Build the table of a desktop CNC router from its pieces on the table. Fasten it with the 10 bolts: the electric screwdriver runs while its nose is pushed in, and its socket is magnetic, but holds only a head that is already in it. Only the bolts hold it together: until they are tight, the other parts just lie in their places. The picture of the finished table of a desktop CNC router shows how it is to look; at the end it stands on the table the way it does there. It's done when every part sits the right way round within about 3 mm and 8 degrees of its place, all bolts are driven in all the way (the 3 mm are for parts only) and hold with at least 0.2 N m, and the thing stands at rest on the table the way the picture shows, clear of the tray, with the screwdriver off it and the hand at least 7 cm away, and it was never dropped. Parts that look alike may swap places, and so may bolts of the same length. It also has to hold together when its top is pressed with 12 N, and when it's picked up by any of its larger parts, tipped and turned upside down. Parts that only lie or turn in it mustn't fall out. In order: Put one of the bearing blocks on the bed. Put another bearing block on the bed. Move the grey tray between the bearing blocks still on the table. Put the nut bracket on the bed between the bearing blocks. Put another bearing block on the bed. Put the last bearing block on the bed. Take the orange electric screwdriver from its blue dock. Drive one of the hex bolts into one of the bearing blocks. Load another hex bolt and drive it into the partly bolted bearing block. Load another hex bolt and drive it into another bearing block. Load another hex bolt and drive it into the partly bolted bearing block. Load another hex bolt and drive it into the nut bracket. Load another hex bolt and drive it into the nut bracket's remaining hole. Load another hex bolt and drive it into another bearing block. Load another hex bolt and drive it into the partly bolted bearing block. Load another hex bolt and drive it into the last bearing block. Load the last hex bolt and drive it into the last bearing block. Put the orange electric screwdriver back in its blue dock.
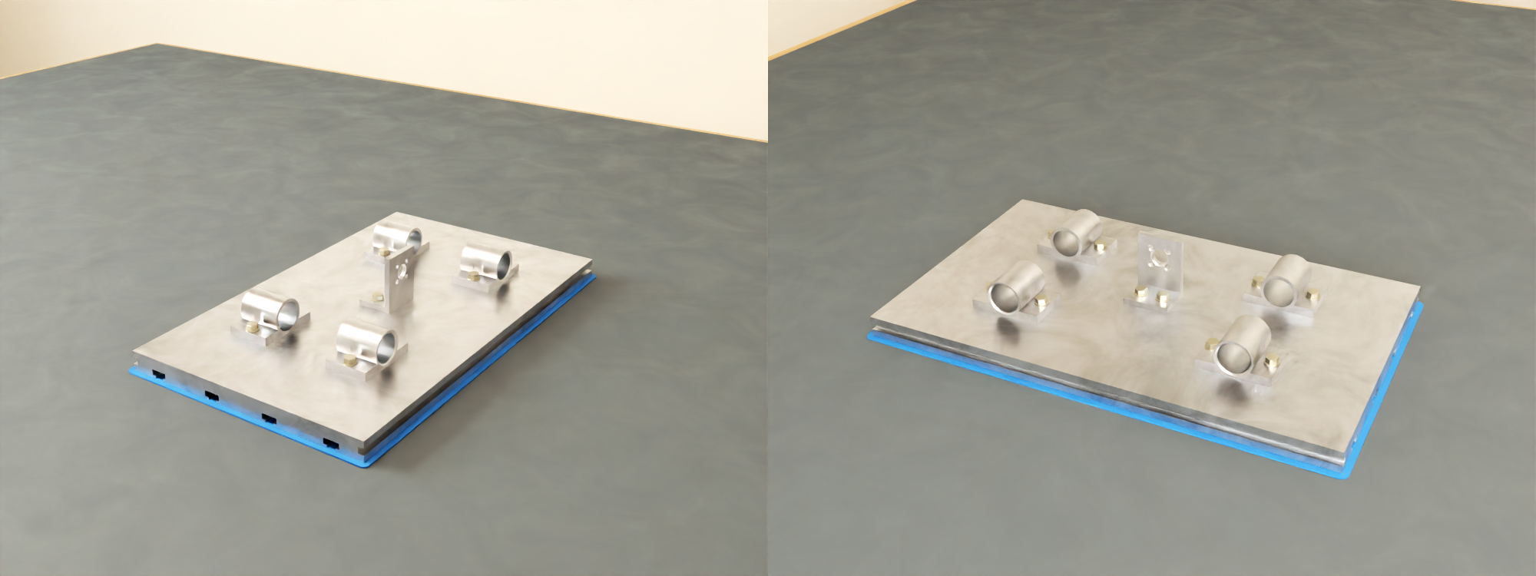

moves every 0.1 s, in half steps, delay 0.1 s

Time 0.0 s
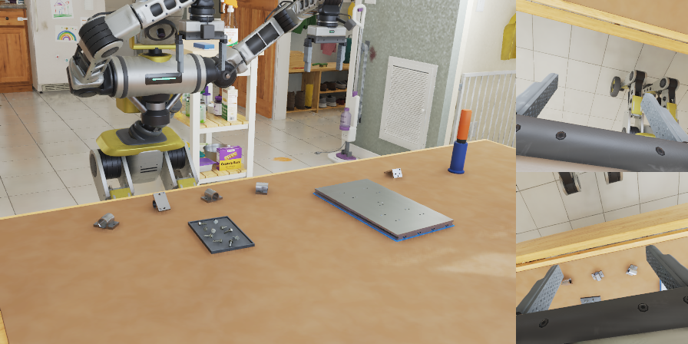C519 R464559615500600500586500552110e405536589 L552562664500600501414500449110e526529728

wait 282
R499500498 L499500496 B500500494
R491500495500504500500 L498500484500504500500 B500500482
R480500488500508500500 L494500467500508500500 B500500468
R473500483500510500500 L488500453500510500500 B500500455
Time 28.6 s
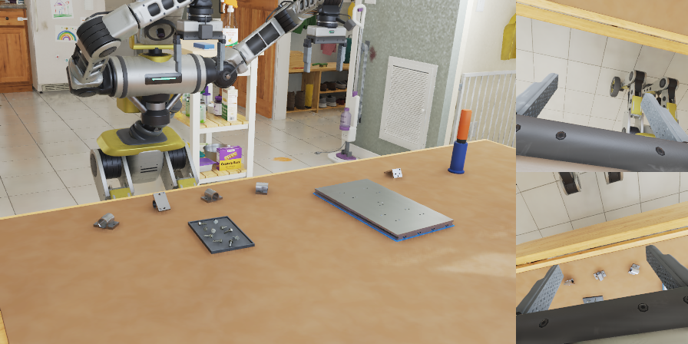C519 R462559614500600500587500549110e402537589 L551562660499600500413500452110e527528724

R472500484500510500500 L486500450500510500500 B500500445
R473500488500510500500 L484500454500510500500 B500500436
R475500492500508500500e473496496 L484500461500508500500 B500500430
R479500493500506500500 L486500470500506500500 B500500427
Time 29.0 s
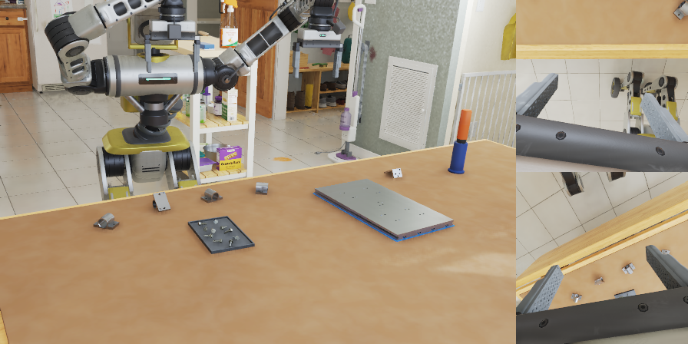C519 R444559605500600500596500527110e381537591 L541562628499600501404500474110e530524697

R488500497500504500500 L489500480499506498500 B500500427
R494500499 L494500492 B500500429
R500500500 L498500501 B500500433
R507500502 L507500509498496501500 B500500441
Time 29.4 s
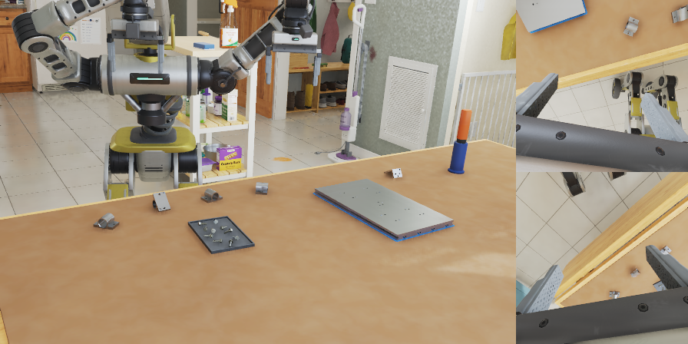C519 R422559601500600500600500501110e357537602 L522562598500600501400500500110e527523668

R516500500500496500500 L517500518498494501500 B500500451
R523498500500492500500 L526500526500494500500 B500500462
R527500499500490500500 L532500531500492500500 B500500474
R530500499500490500500 L536500535500488500500 B500500488
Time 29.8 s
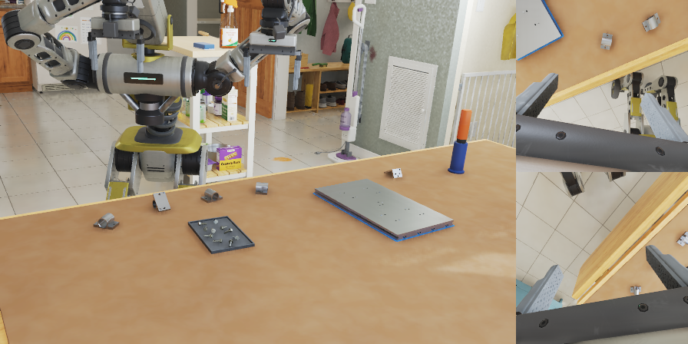C519 R411559601500600500599500489110e348537611 L510562586500600501401500512110e526524655

R533500499500490500500 L537500537500488500500 B507500498
R530500499500490500500 L533500532500490500500 B522500501
R519502495 L522502518 B536500501
R508502494500498500500 L508504504503498500500 B543500500
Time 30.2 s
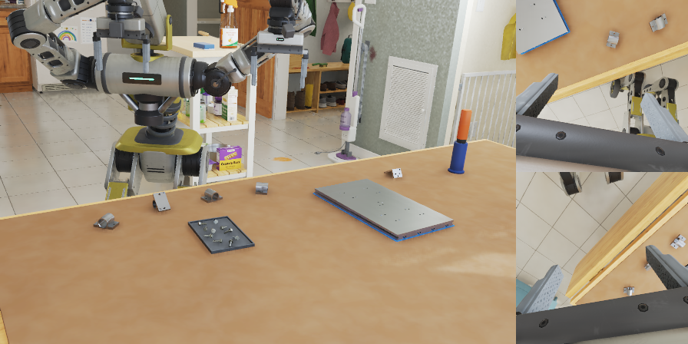C519 R416558598500600500600500495110e352536608 L516562589500600500400500506110e530528656

R503500500500498500500 L502500503 B540500500
L501498502 B528500500
B511500501
R504498505 L505498509499498498500 B500500510
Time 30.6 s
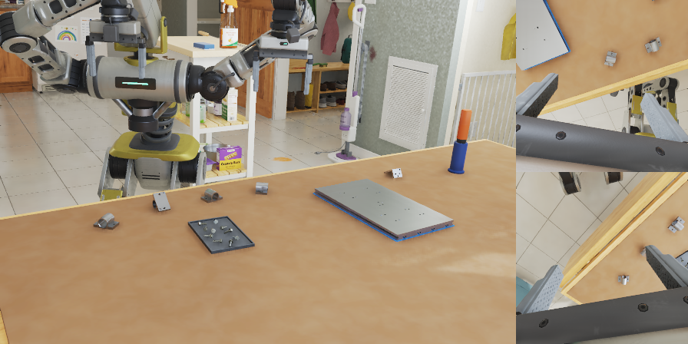C519 R417559580500600501600500496110e353536591 L517562572500600501400500505110e530529640

R514498504500496500500 L513498520499494498500 B497500522
R523500500500492500500 L523500525500494500500 B499500525
B500500516
R494500499500502500500 L495500494500502500500
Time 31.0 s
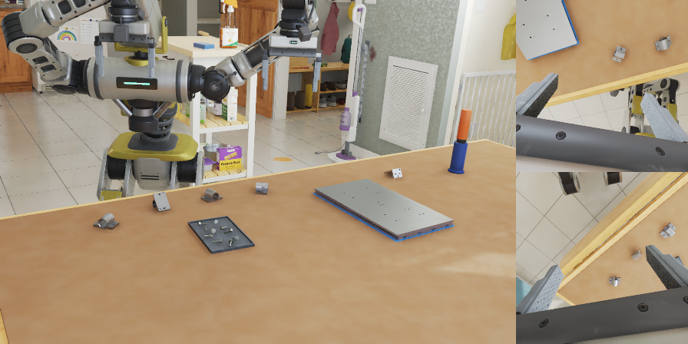C519 R424559581500600501600500504110e359536588 L524562581500600501400500496110e533531649

R480500498500506500500 L481500479500504500500
R482500497500506500500 L483500478500504500500
R490500500 L490500487500504500500
L496500495
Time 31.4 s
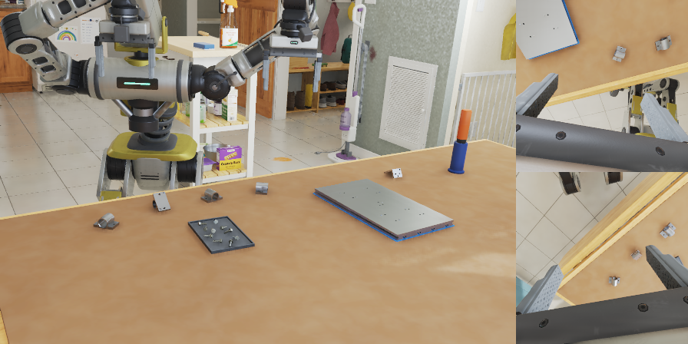C519 R422559581500600500600500502110e358536588 L522562579500600501400500498110e531529647

R500500500
hold
hold
hold
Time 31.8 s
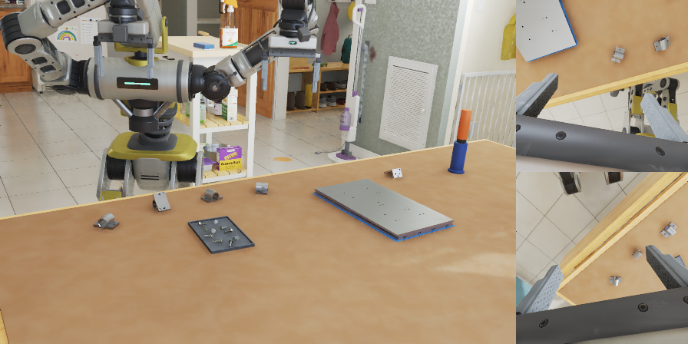C519 R422559581500600500600500502110e357536588 L522562579500600501400500499110e531529647

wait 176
L493506498498504501500
L483514495494508505460
L469528494489514512460
L456542489484520515460
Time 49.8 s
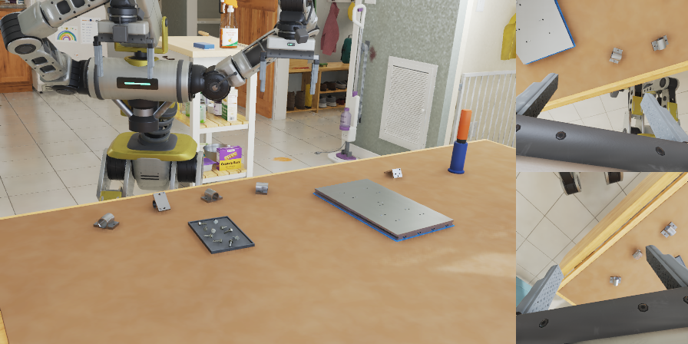C519 R422559581500600500600500502110e358536588 L520564578499600499400499502105e532530647

L446558484478528520470
L438568483473532524500
L435572483469534522500
L436570484468534521500
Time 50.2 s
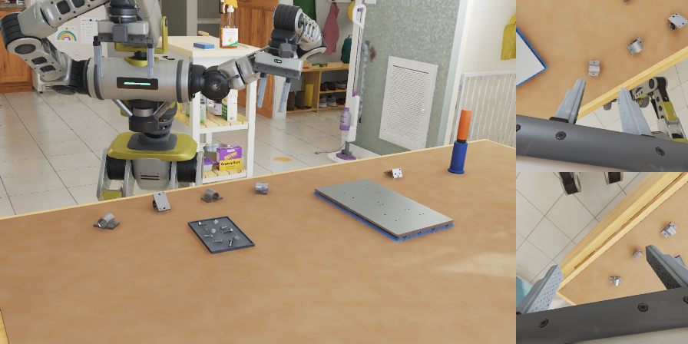C519 R422559581500600500600500502110e357536588 L509576575483597485404486522044e540543650

L441572483467534519500
L444578481464532519500
L447580481462530517500
L446576484461528516500e487668500
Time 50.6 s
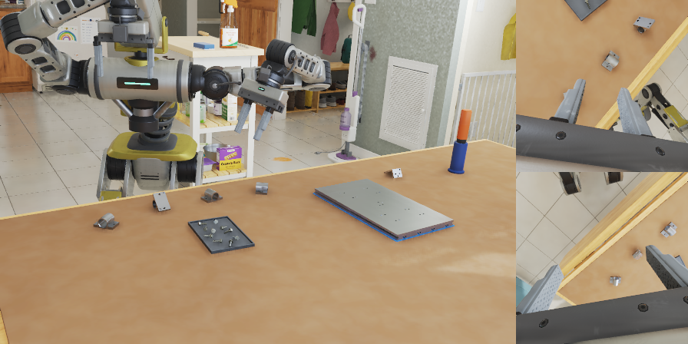C519 R422559581500600500600500502110e357536588 L495592571463587468415483550044e546568650

L443574484460526514500
L444572481460524511500
L453564479468520508500
L464554480477514506500
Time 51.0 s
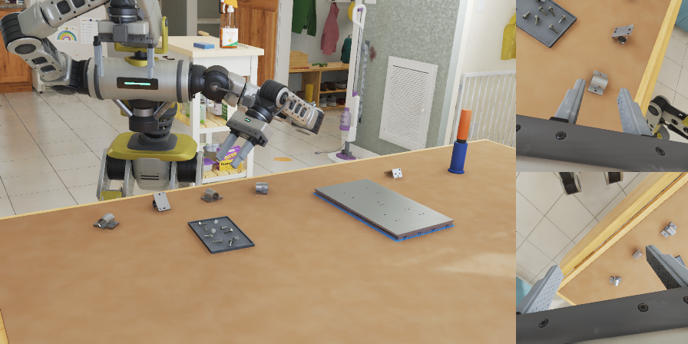C519 R422559581500600500600500502110e357536588 L483609567446570453429493570044e541601652

L478540485485508504500
L488524489491504502500
L495512494
hold
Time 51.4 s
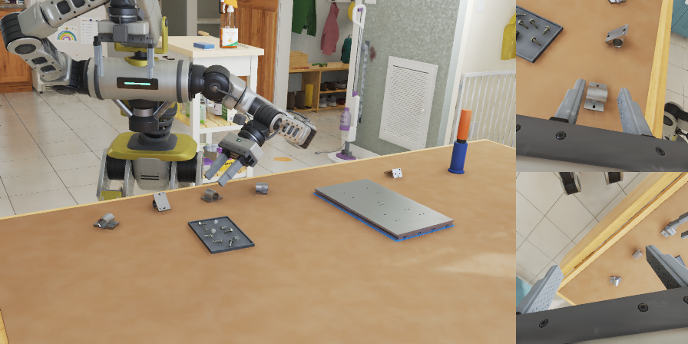C519 R422559581500600500600500502110e358536588 L477618564440562449435500576044e537610654

hold
hold
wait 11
L499504496
L495510491
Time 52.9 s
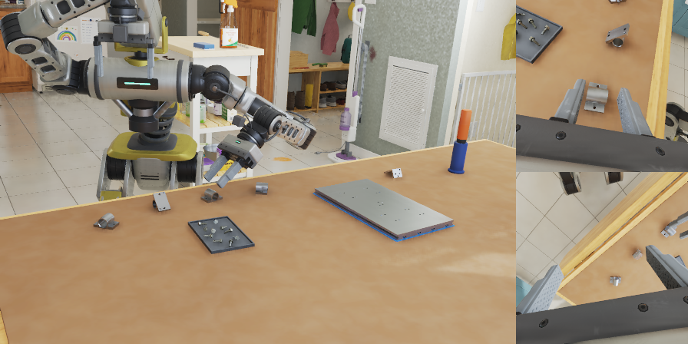C519 R422559581500600500600500502110e358536588 L477618563440562449435500576044e537610654

L492518486
L490526485
L492526486
L493522491500498503500
